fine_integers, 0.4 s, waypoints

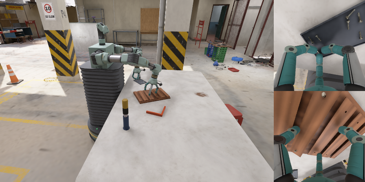R 538 -183 38, -20 -10 -98, -88 -43 22, 110, tips 0 -64 147, 54 31 147, -54 31 147. L 357 163 17, 0 0 -100, 72 -69 0, 12, tips 0 14 133, 12 -7 133, -12 -7 133. Base. Camera 585 -1430 702, -13 88 -47, 99 14 0
53849,-18286,3821,24978,-15604,-1694,11020,0,-6368,14728,5437,3141,14709,-5444,3136,14684,35709,16253,1692,28871,12384,-26,1214,0,1400,13283,1208,-742,13283,-1229,-675,13265,0,0,0

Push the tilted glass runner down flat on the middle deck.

53894,-18313,4420,24959,-15587,-1710,11048,0,-6326,14671,5471,3153,14705,-5480,3146,14681,35699,16274,1690,28869,12379,-26,1212,0,1418,13297,1244,-759,13211,-1224,-665,13271,3,-10,1
